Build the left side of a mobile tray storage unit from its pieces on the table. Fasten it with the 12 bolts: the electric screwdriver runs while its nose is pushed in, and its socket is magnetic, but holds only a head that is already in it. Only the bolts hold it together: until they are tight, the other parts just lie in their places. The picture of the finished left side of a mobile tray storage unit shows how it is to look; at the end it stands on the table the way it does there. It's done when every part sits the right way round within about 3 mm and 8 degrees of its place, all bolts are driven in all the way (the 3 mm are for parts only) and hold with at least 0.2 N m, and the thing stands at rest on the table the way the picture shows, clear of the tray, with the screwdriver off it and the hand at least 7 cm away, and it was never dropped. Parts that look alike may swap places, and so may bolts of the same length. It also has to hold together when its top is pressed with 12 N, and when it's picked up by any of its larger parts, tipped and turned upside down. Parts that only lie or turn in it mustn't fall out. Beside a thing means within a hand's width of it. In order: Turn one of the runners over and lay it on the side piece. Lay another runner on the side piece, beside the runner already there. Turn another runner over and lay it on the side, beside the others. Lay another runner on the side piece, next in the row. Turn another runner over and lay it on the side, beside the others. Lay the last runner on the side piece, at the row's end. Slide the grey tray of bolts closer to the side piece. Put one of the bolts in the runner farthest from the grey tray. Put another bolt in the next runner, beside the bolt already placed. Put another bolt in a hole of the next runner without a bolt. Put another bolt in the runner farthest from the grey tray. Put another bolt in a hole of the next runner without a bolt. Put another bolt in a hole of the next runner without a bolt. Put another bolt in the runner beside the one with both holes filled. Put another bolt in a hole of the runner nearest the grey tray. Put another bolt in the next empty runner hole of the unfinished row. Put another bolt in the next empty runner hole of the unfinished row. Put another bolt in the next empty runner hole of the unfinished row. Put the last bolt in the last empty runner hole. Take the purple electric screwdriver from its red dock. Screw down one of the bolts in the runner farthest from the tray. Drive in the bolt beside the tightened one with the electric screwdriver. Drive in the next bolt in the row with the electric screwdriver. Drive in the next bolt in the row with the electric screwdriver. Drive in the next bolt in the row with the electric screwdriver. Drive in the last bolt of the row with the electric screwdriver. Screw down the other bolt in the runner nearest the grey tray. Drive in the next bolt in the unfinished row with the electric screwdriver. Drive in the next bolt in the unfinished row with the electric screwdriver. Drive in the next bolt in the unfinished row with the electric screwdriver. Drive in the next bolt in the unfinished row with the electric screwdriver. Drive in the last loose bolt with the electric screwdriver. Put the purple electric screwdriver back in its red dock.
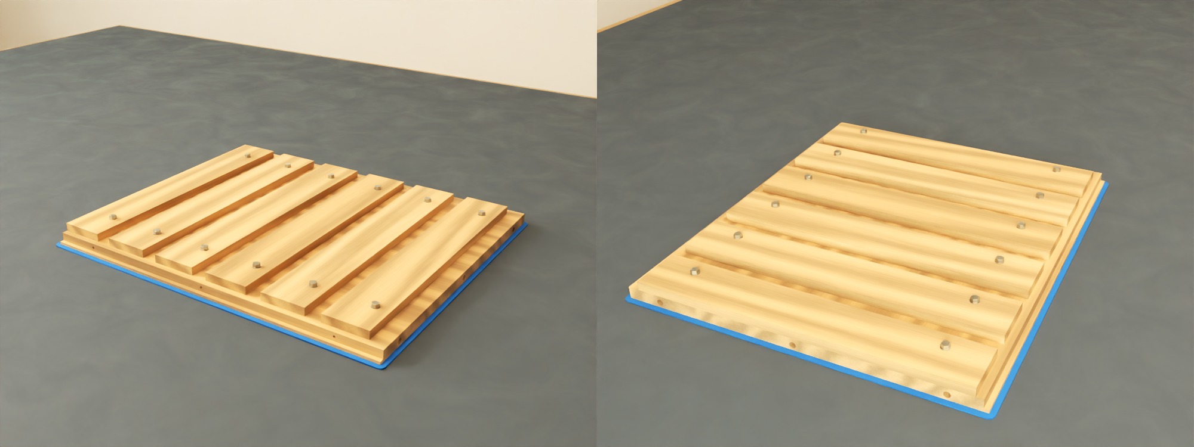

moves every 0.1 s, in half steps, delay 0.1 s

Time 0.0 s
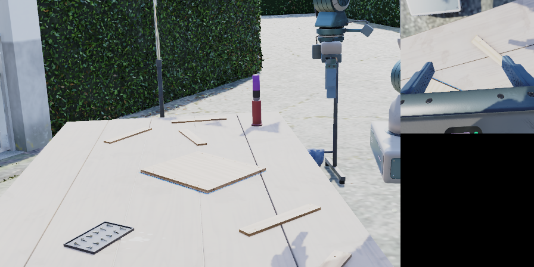C514 R577567601500600500482500402110e643473647

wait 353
R495502505
R484506518500498500500
R470516536500494500500
R456526554500492500500
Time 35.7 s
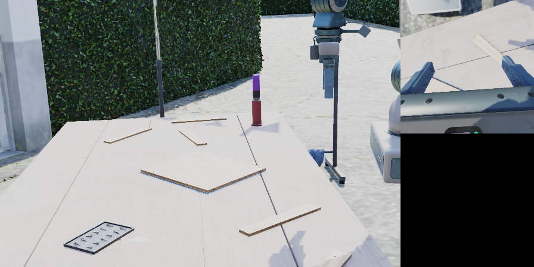C514 R575568603500600500483500401110e642473647

R445534567500490500500
R441534576500490500500
R439534579500490500500
R441536578500490502500
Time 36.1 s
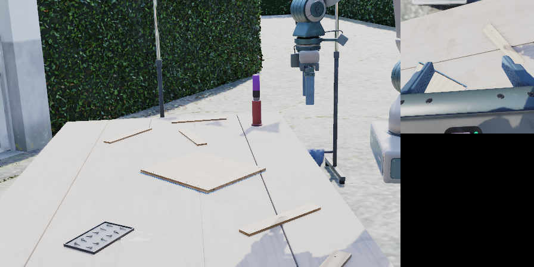C514 R564575617501600500490500401110e636474648

R441538578500488502500
R437540577500488500500
R433538578500488500500
R431538579500490500500
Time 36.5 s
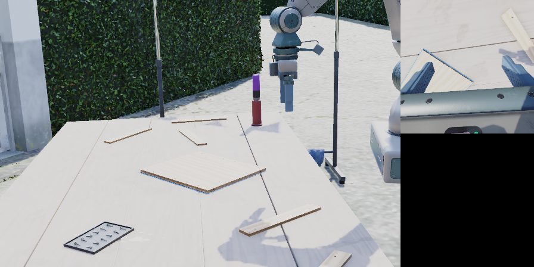C514 R551582632501600500498500400110e625476651

R435536578500490502500
R434534576500488502500
R434534574502488501500
R435534578502488500500
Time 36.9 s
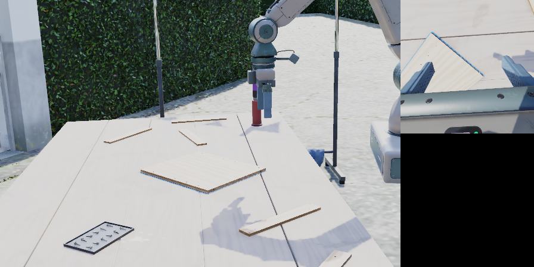C514 R538589648500600500506500400110e612481655

R437534579500490500500
R436536582500490500500
R433536580500488502500
R433536580500488502500
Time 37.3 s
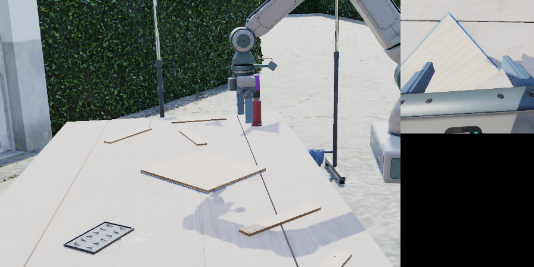C514 R525597664501600500513500401110e600488662

R437534579500490502500
R442532572500490502500
R449528560500492500500
R459520543500494500500
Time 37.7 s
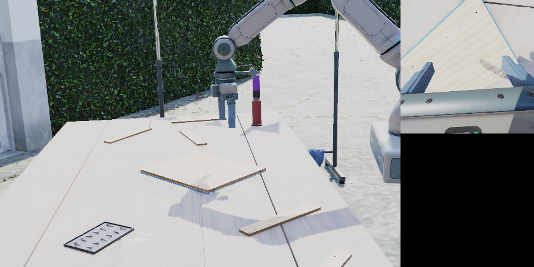C514 R512603679500600500521500402110e589498670

R472512528500496502500
R486504512
hold
hold
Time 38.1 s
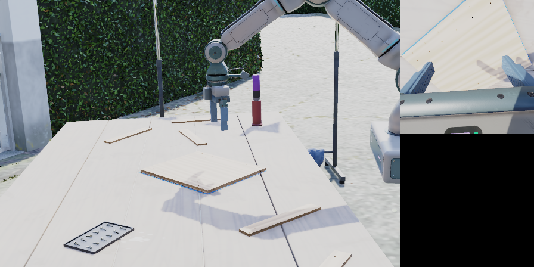C514 R507606684500600500524500403110e584504674

hold
R500500500
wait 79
R501500498500500500460
R509502485500498500460
R521504468500496500463
